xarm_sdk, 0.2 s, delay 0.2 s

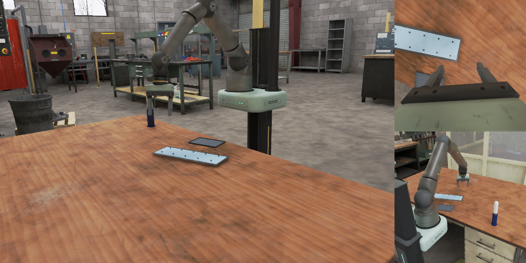R 625 110 924, 15 10 -98, 60 -80 0, 80. Base. Camera 1337 1318 1209, -58 -77 -26, -79 61 -3
arm.set_servo_cartesian([625.0, 110.1, 923.6, 179.7, -10.3, 37.1])
arm.set_gripper_position(618)
base.move(0.0, 0.0, 0.0)

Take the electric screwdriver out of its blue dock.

arm.set_servo_cartesian([590.4, 45.7, 974.9, 179.9, -13.0, 32.7])
